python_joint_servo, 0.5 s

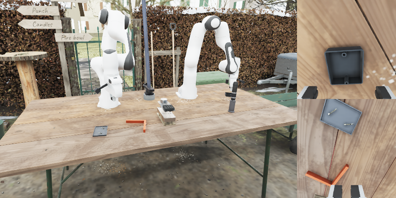R joints -41 -21 45 160 24 38 57, 429 -361 188, 0 0 -100, -97 -26 0, 12. L joints -62 9 -14 156 8 15 -29, 143 745 75, 0 0 -100, 82 -58 0, 80. Camera 1521 -467 575, -90 27 -34, 29 96 0
right.servo_j([-0.708, -0.372, 0.777, 2.789, 0.422, 0.672, 1.003])
right.gripper.move(0.012)
left.servo_j([-1.082, 0.163, -0.241, 2.730, 0.141, 0.258, -0.498])
left.gripper.move(0.080)

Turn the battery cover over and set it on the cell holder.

left.servo_j([-1.114, 0.290, -0.181, 2.654, 0.236, 0.211, -0.511])
